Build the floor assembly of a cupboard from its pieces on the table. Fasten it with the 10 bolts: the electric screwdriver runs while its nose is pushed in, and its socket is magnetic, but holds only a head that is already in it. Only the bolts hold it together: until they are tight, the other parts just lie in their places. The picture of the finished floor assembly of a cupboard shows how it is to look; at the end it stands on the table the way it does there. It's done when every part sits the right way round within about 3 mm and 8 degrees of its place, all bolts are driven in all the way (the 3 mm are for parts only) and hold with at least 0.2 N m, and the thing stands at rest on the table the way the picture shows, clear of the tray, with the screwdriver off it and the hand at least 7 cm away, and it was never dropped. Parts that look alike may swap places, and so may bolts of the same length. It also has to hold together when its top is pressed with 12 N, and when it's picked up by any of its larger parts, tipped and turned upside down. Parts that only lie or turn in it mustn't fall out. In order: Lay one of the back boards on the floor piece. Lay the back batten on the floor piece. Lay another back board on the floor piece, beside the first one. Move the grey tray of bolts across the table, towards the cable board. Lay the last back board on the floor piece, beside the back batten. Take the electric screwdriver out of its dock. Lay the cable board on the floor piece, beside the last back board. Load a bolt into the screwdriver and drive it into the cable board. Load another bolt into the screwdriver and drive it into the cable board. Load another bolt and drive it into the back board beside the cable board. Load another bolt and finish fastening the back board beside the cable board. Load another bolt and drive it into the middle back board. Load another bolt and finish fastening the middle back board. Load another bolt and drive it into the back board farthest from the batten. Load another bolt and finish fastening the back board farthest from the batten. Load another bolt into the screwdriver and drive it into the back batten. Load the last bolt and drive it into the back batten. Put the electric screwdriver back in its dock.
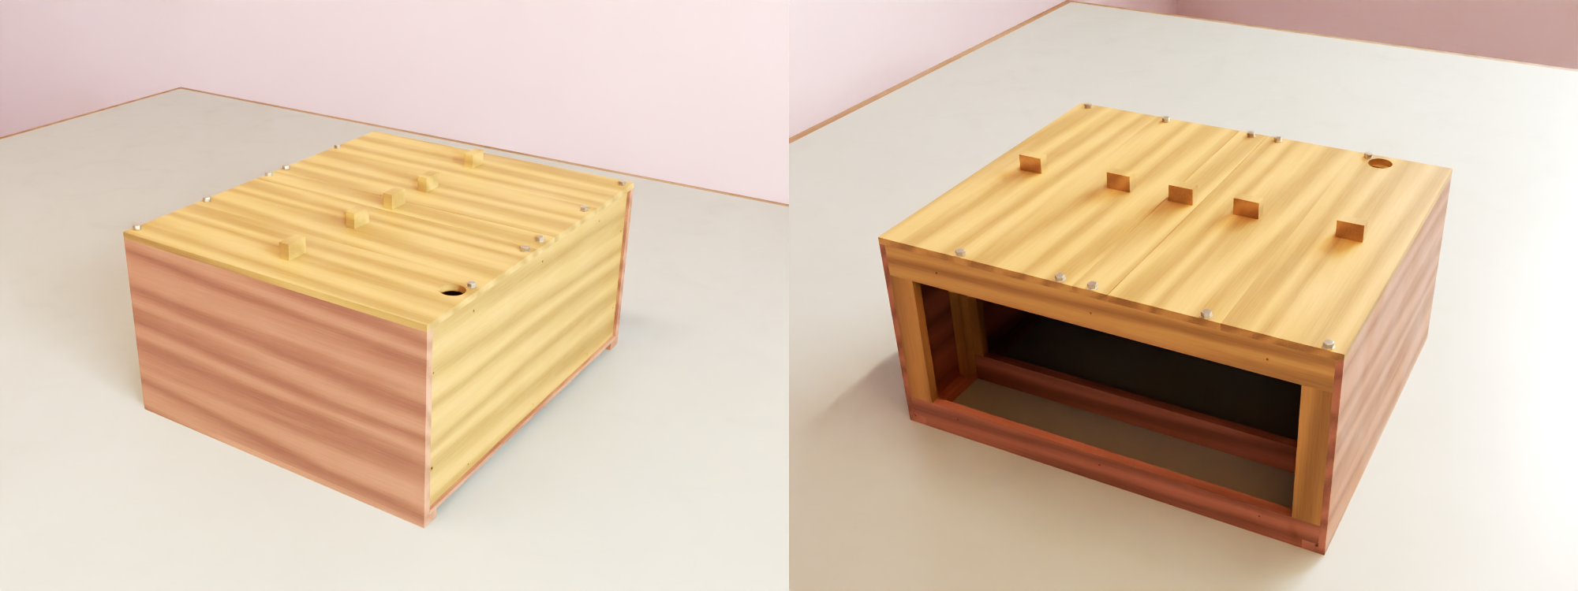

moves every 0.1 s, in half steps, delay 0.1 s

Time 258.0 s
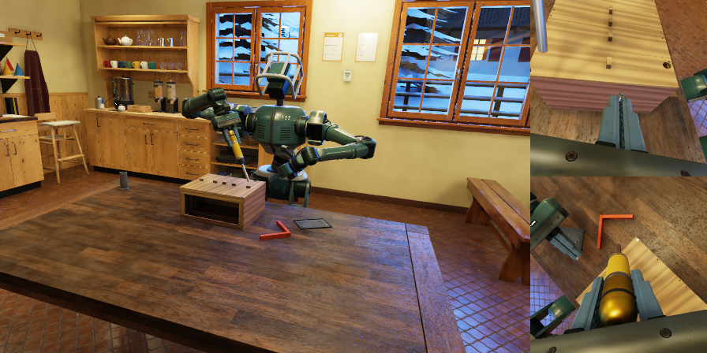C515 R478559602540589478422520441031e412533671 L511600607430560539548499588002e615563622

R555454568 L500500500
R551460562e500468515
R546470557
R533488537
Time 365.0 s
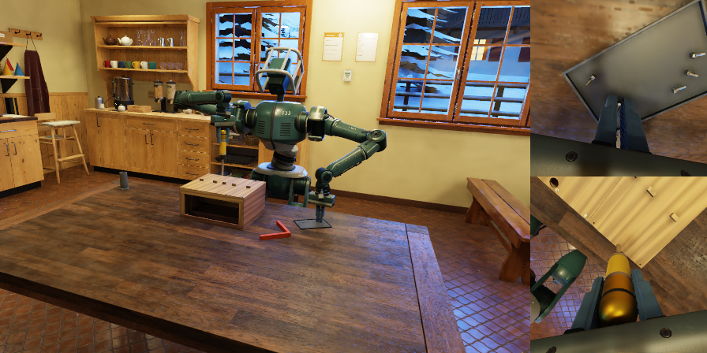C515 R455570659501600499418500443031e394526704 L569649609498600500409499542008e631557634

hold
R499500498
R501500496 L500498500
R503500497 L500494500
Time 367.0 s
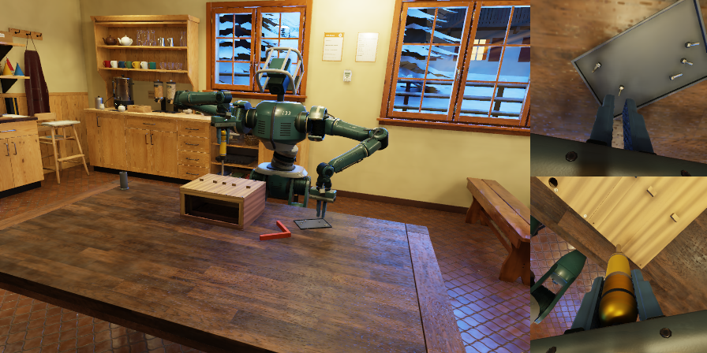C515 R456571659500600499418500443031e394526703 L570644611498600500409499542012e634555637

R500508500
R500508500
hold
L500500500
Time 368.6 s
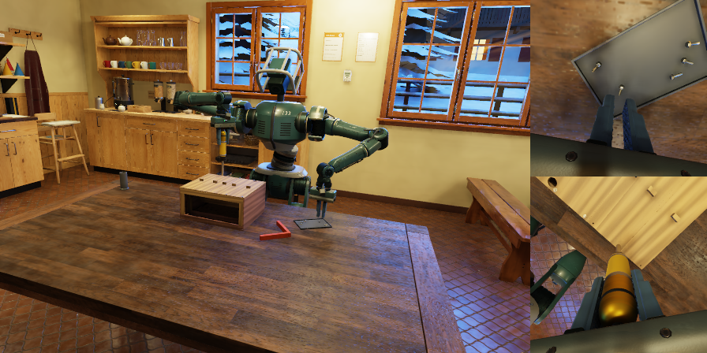C515 R456572659501600499418500443031e394527703 L570644611498600500409499542012e634555637

hold
hold
R500510500
hold
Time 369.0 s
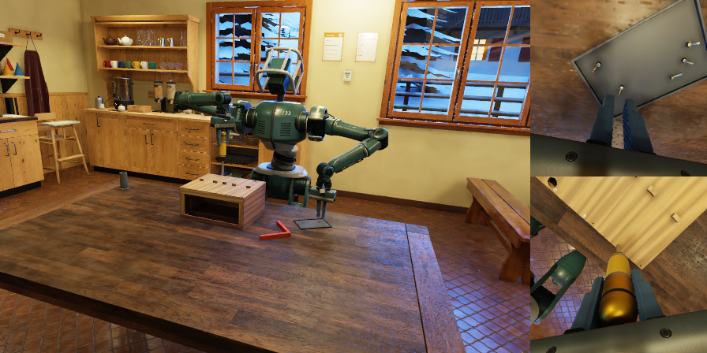C515 R455572659501600499418500443031e394527703 L570644611498600500409499542012e634555637

hold
R498512499
hold
hold
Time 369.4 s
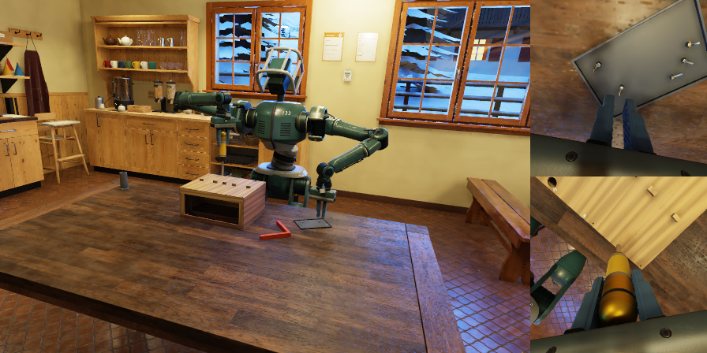C515 R455572659501600499418500443031e394527703 L570644611498600500409499542012e634555637

hold
hold
hold
hold
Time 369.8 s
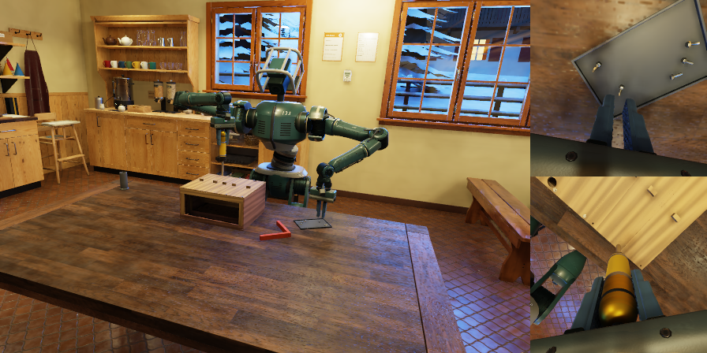C515 R455572659501600499418500443031e394527703 L570644611498600500409499542012e634555637

hold
hold
hold
hold
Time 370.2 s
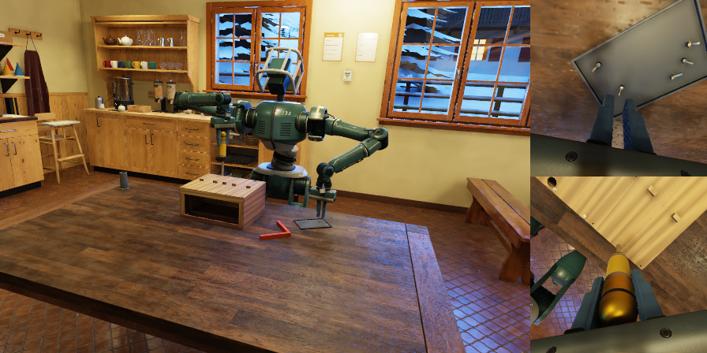C515 R455573659501600499418500443031e394527703 L570644611498600500409499542012e634555637

hold
hold
hold
hold
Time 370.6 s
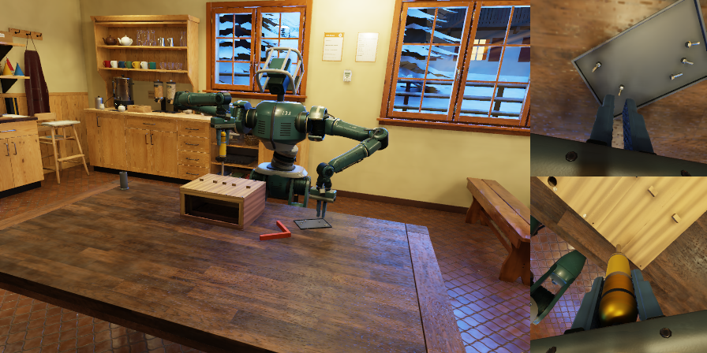C515 R455573659501600499418500442031e394527703 L570644611498600500409499542012e634555637

hold
R500506500
R501502498
R501498498e502492501
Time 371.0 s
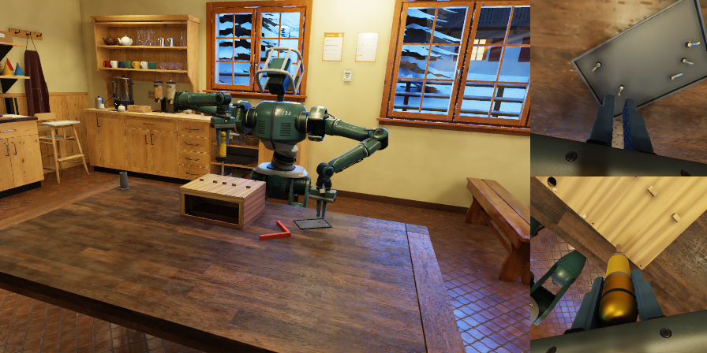C515 R456572659501600499418500443031e394527703 L570644611498600500409499542012e634555637

R500498500
R500500500
hold
hold
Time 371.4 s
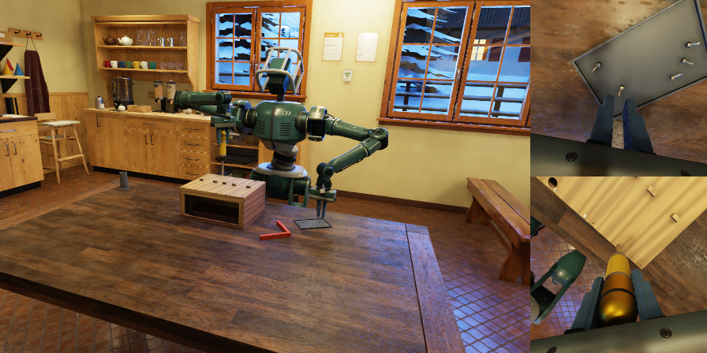C515 R456572658501600500418500443031e394526703 L570644611498600500409499542012e634555637

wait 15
L500504500500502500503
L500516500500504500500
L500524500500504500495
L498522499
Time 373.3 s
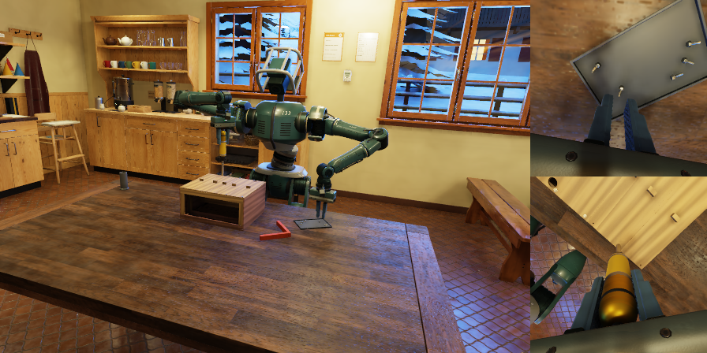C515 R456572659501600499418500443031e394526703 L570646611499600500410499544015e633556636

L500518500e494500492
L502514501
L501510498
hold
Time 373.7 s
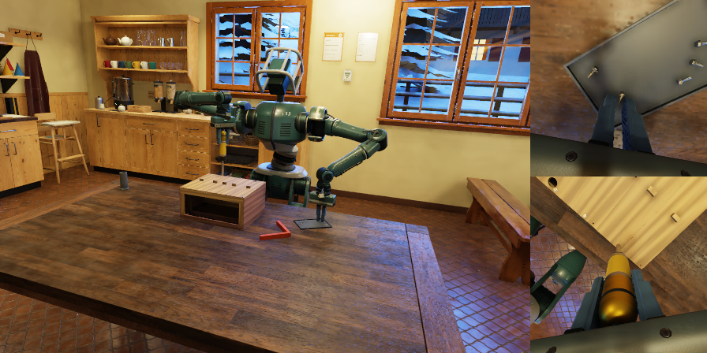C515 R456572658501600500418500443031e394526703 L570649611498600500410499545010e632556635

hold
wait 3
L500504500500500500490
hold
hold
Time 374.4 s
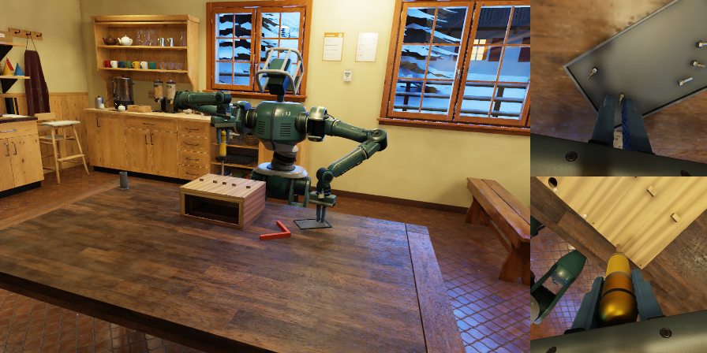C515 R456572659501600499418500443031e394526703 L570649611498600500410499544003e632556635

hold
L500502500
L500490500
L499476502
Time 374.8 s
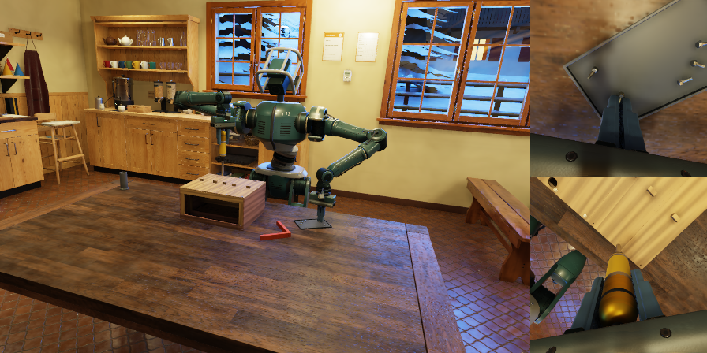C515 R456572658501600499418500443031e394526703 L570649611499600500410499544002e632556635

L499470502
L500472500
L500484500
hold
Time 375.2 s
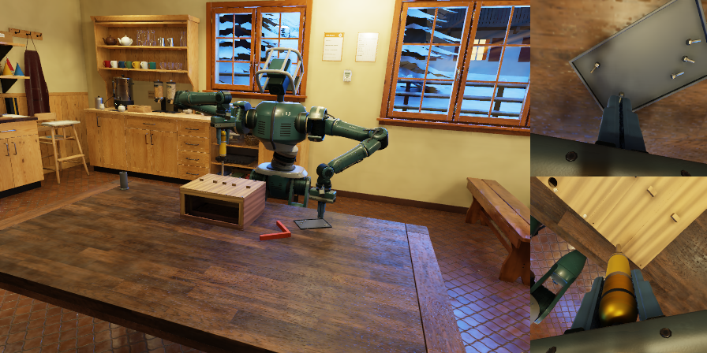C515 R456572658501600499418500443031e394526703 L570643611498600500410499544002e634554637

hold
hold
hold
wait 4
R498502501 L496496499499504502500
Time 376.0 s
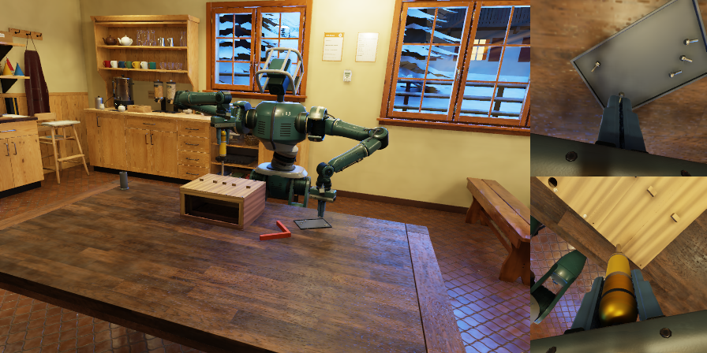C515 R456572658501600500418500443031e394526703 L570643612498600500410499544002e634554637

R488502505496500493500 L485486496502514507500
R478504510492500485500 L468476495506524514500
R465508519486500475500 L446462493508540521500
R458510523484500470500 L430452490508554529500
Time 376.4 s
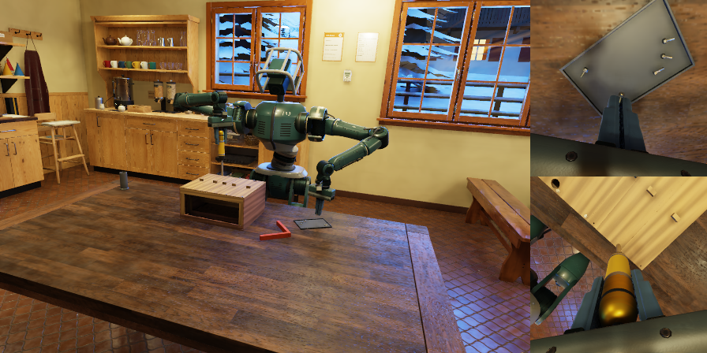C515 R451572661511599494418506443031e390532715 L564638611489599505421489560002e633553636

R453514526483500466500 L422444488508560538500
R455518525482500468500 L420442489505562541500
R462518522485500473500 L414440488500564544500
R470514516490500478500 L412438489495562546500e474496474
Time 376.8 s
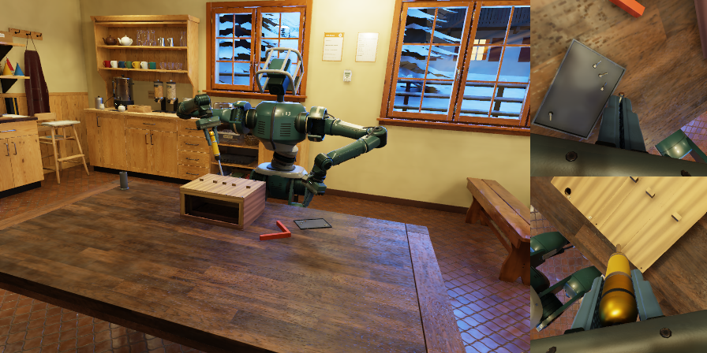C515 R442574666534592481421518441031e391545741 L546625609466593518461469587002e629553632

R481508509494500486500e512518545 L412438489493560548500
R490500505 L412438487488558551500
R497488503498500499500 L410440489485556554500
R502476501 L411444491483552553500
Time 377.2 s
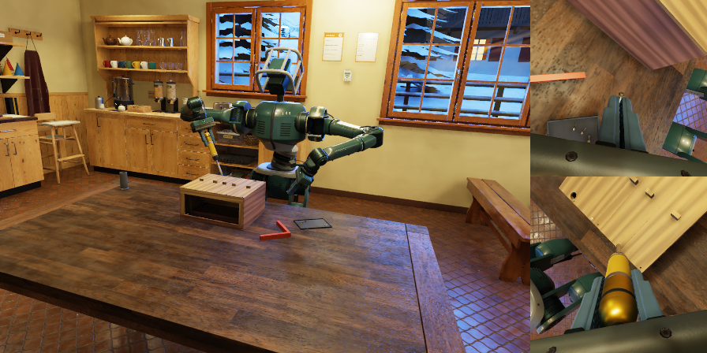C515 R439574668540589478422521441031e392547747 L528612607445578530512472595002e622553626

R505460497 L413444492479544550500
R514454487 L423448492480538546500
R537460467 L443462494485528537500
R559470446 L466476496489516524500
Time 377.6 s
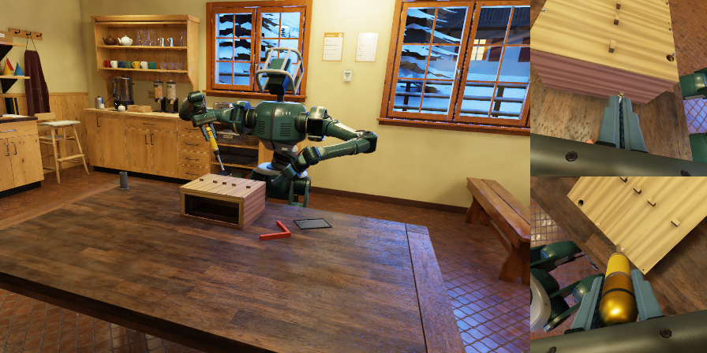C515 R442566665540589478422520441031e390544740 L512601606432562539545494589002e615558622

R571474435e490452404 L486490498495506511500
R573474434
R571474433
R569476433
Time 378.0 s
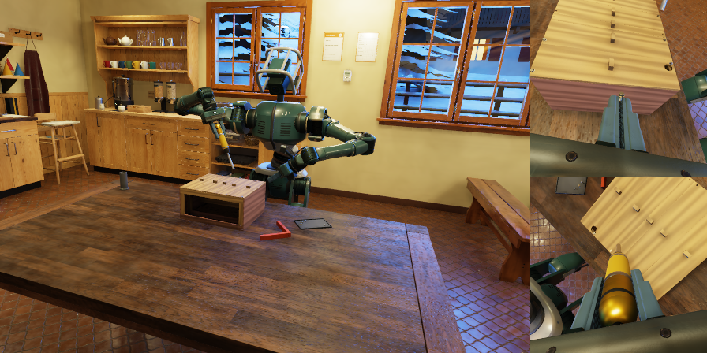C515 R458561651540589478422521441031e390533718 L510600606430560539548498588002e614559621

R569474433e523454407
R569474433 L500500500
R567474432
R568476430
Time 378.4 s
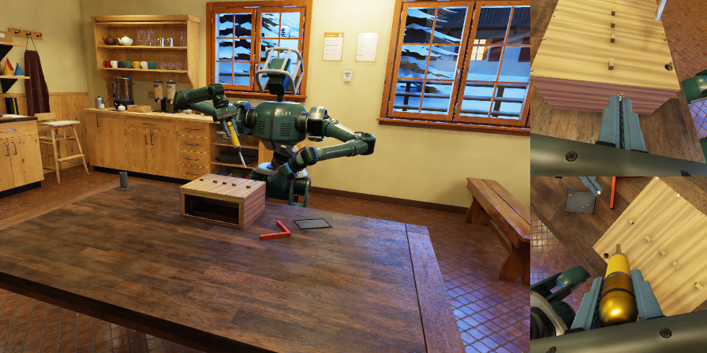C515 R472556636540589478422521441031e396524698 L510600606430560539547498588002e614559621

R570476431e550464419
R569478434
R563482441
R556490450
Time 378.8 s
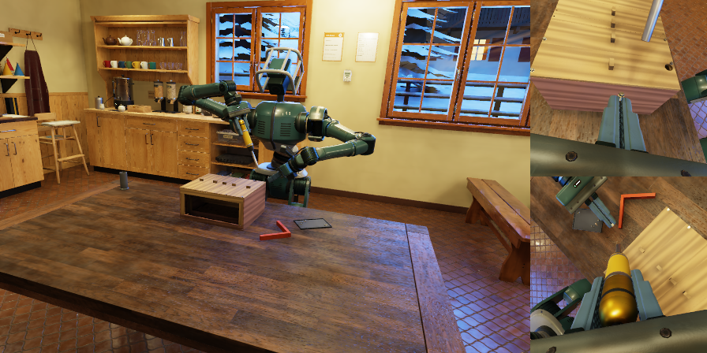C515 R487552622540589478422521441031e408518681 L510600606430560539547498588002e614559621

R538502467
R521510483
R506508493
R501502498
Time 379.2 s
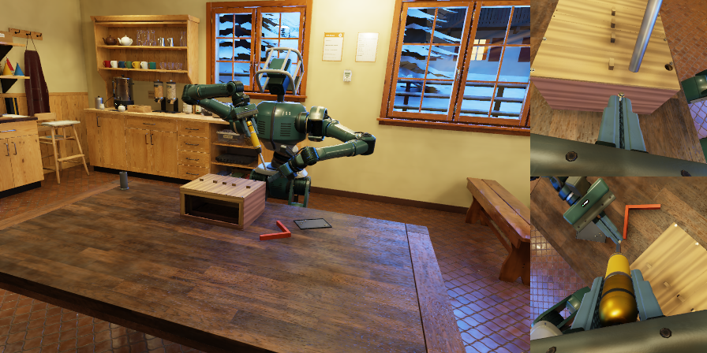C515 R493553618540589478422521441031e412518676 L510600606430560539547498588002e614559621

hold
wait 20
R502506499
R506518493
R509524490
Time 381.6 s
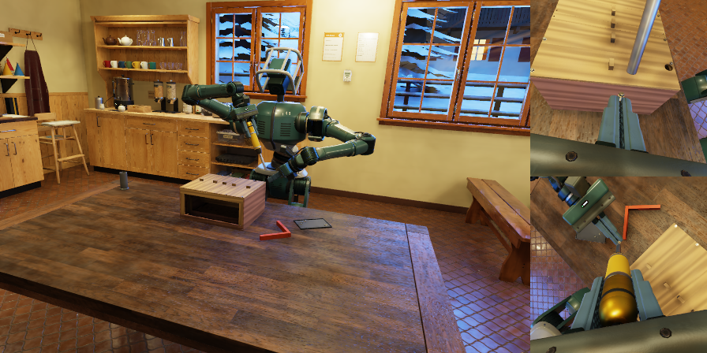C515 R493555617540589478422521441031e412518675 L510600606430560539547498588002e614559621

R511524491
R508518494
R505512497501500498500
R502504501505514495500
